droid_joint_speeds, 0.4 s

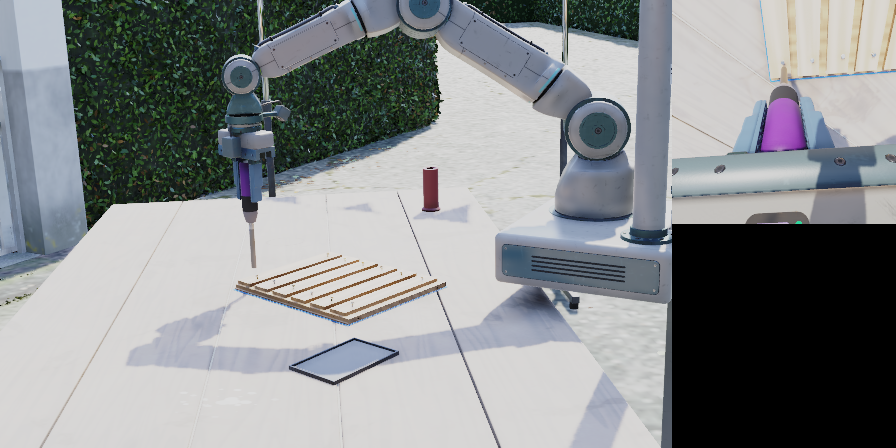R joints -20 49 17 66 -14 67 -39, 623 315 188, 0 0 -100, -97 24 0, 31. Torso joints 504. Base. Camera -453 1706 574, 52 -82 -25, -85 -53 -4

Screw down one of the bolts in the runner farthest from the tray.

[0.02, 0.01, -0.01, 0.06, 0.00, -0.07, -0.01, 0.99, 0.000, 0.000, 0.000, 0.000]
